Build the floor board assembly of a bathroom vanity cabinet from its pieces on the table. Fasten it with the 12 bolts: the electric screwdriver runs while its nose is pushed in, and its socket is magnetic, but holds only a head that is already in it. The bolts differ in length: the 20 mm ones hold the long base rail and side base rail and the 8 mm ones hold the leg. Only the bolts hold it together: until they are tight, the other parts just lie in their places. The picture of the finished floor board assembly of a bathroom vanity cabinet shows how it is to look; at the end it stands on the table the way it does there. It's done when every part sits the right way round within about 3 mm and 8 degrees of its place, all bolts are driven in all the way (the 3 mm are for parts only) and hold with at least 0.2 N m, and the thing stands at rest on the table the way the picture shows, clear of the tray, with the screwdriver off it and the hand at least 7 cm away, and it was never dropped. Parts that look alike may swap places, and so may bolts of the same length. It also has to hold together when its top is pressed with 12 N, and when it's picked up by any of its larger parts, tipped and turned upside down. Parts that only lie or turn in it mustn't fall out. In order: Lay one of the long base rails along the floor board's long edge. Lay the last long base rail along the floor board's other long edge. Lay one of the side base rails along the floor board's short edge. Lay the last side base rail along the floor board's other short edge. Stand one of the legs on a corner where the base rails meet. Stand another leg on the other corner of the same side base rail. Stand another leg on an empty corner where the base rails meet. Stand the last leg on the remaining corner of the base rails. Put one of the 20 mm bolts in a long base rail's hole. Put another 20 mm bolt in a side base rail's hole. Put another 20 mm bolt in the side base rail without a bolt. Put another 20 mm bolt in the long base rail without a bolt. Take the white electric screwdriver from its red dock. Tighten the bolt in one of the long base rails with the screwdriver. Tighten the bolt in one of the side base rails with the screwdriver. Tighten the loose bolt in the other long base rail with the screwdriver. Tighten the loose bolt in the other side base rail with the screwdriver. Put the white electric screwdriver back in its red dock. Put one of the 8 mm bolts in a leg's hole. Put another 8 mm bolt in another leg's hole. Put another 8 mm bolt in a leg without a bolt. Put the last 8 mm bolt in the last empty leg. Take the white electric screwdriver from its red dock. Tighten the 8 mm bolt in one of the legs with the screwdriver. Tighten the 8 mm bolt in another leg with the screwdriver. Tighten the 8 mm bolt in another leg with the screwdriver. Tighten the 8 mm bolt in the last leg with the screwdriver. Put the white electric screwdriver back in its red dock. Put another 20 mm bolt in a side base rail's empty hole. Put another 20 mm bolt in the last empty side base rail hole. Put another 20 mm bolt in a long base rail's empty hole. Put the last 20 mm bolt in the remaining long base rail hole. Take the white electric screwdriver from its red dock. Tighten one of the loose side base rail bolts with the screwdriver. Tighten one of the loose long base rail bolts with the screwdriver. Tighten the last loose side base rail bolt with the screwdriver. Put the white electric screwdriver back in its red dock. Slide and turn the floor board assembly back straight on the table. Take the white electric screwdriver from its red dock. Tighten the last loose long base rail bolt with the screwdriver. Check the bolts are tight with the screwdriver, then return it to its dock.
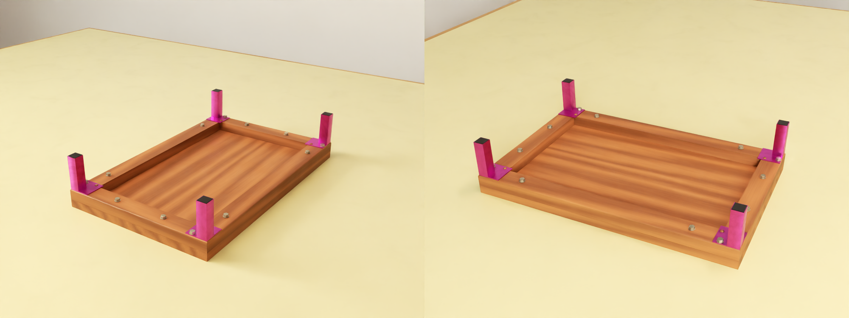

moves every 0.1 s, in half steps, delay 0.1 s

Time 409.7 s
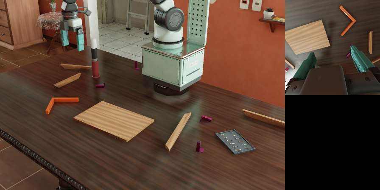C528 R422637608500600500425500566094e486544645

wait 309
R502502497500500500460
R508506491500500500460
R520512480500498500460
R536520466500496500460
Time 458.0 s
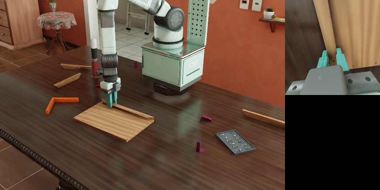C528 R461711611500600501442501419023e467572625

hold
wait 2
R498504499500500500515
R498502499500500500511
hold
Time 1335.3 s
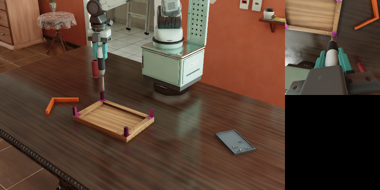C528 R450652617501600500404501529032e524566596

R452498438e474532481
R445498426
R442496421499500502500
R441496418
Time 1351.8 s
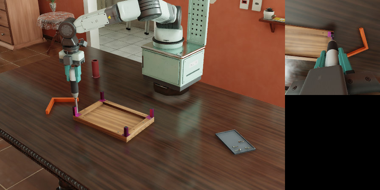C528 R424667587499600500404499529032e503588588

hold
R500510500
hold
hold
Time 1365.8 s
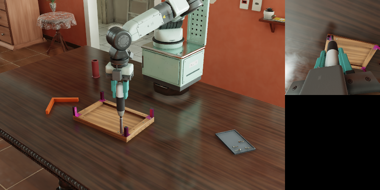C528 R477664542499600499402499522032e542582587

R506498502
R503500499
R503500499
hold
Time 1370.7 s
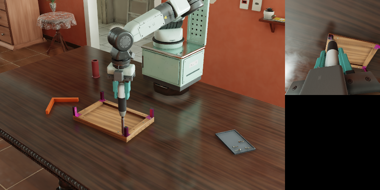C528 R479664542499600501402499522032e542583587

R500506500
R500510500
R500512500
R502512501
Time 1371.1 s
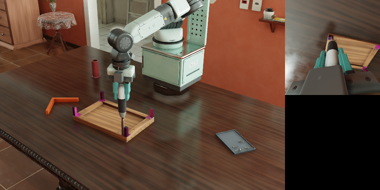C528 R478665542499600501402499522032e542583586

R502512501
hold
hold
hold
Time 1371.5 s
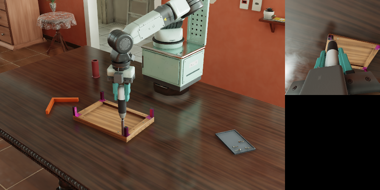C528 R478666542500600501402499522032e542584586

hold
R500508500
hold
R500510500
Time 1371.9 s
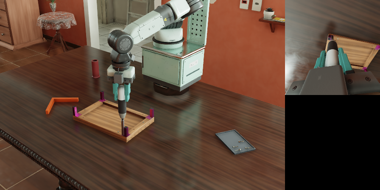C528 R478667542500600501402499522032e542584586

hold
hold
hold
R503508499
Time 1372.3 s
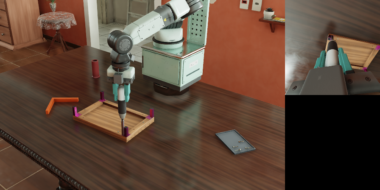C528 R478667542500600501402500522032e542584586

hold
hold
R500508500
R500510500
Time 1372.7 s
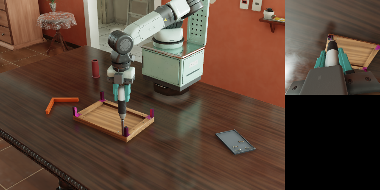C528 R479667541499600501402499522032e542584586

hold
R502508501
hold
hold
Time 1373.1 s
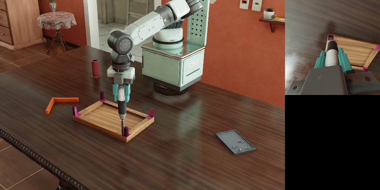C528 R478667542500600501402499522032e542584586

hold
R501510498
hold
R502508501
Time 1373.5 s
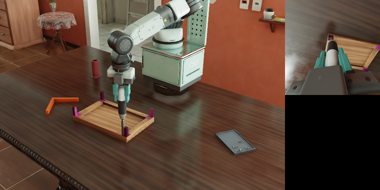C528 R478667541500600501402499522032e542584586

R502508501
hold
hold
hold
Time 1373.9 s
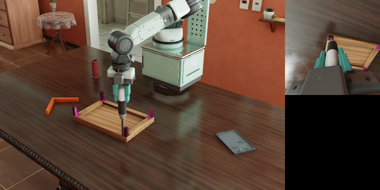C528 R479667542499600501402499522032e542584586

R500510500
hold
hold
R503508499
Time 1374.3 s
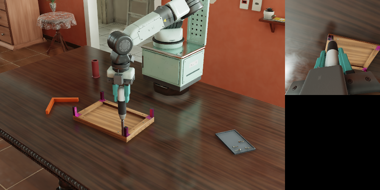C528 R478668542500600501402500521032e542584586

hold
hold
hold
R502510501
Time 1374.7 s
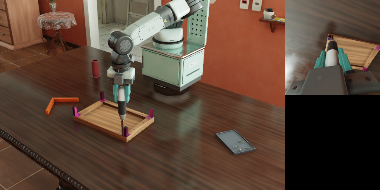C528 R478668541499600501402499522032e542584586

hold
hold
R503508499
hold
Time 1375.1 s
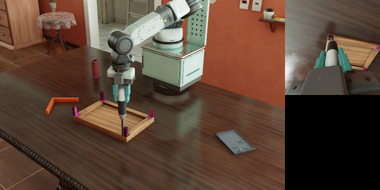C528 R478668542499600501402499522032e542584586

hold
R500508500
hold
hold
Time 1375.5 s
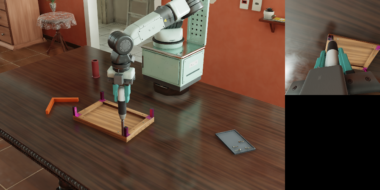C528 R478668542500600501402499522032e542584586

Re497494501
R502506501500496500500
R502500501500492500500
R502466501500490500500
